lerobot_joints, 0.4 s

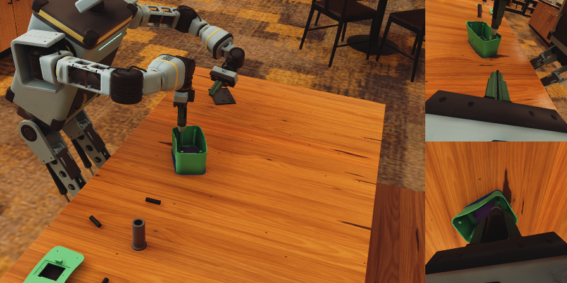R joints 118 17 -100 100 -88 81 -110, 452 -21 919, 0 0 -100, -23 97 0, 34. L joints 94 57 -89 80 148 -74 78, 485 248 897, -21 -87 -45, -97 23 0, 2. Torso joints 426. Base. Camera 1042 -1597 1923, -24 80 -55, 95 32 6
{"right_j1.pos": 118.3, "right_j2.pos": 16.8, "right_j3.pos": -100.1, "right_j4.pos": 100.2, "right_j5.pos": -87.9, "right_j6.pos": 80.7, "right_j7.pos": -110.1, "right_grip.pos": 31, "left_j1.pos": 94.0, "left_j2.pos": 57.3, "left_j3.pos": -88.8, "left_j4.pos": 79.6, "left_j5.pos": 148.2, "left_j6.pos": -73.8, "left_j7.pos": 78.2, "left_grip.pos": 1, "t1.pos": 426.5, "forward.pos": 0.0, "left.pos": 0.0, "turn_left.pos": 0.0}

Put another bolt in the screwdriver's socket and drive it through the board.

{"right_j1.pos": 118.2, "right_j2.pos": 16.8, "right_j3.pos": -100.3, "right_j4.pos": 100.2, "right_j5.pos": -88.3, "right_j6.pos": 80.5, "right_j7.pos": -110.0, "right_grip.pos": 0, "left_j1.pos": 83.7, "left_j2.pos": 59.6, "left_j3.pos": -78.8, "left_j4.pos": 88.0, "left_j5.pos": 150.2, "left_j6.pos": -58.0, "left_j7.pos": 83.6, "left_grip.pos": 0, "t1.pos": 425.5, "forward.pos": 0.0, "left.pos": 0.0, "turn_left.pos": 0.0}
